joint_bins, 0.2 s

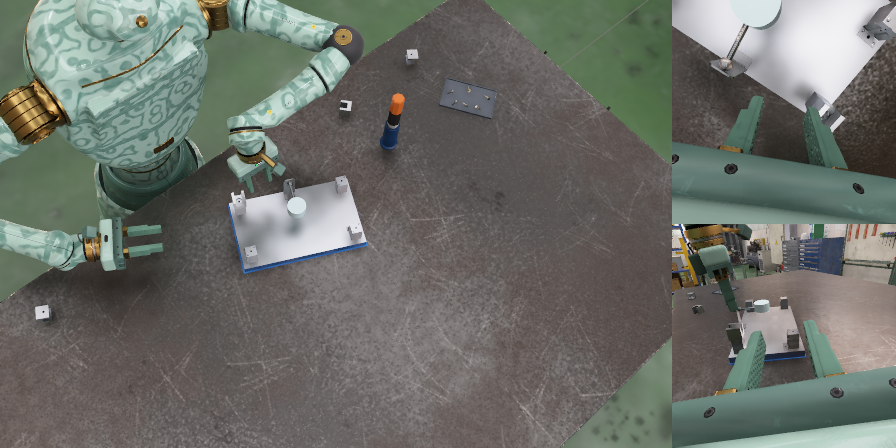R joints -17 55 -4 131 144 -29 84, 380 -171 172, 51 86 -3, 85 -50 17, 40. L joints 102 33 -103 127 106 -98 -59, 394 110 129, 13 3 -99, -8 -100 -4, 42. Torso joints 273. Base. Camera 1123 -408 1795, -29 32 -90, 66 75 6

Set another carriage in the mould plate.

128 128 128 128 128 128 128 92 135 149 118 135 121 127 172 106 128 128 128 128
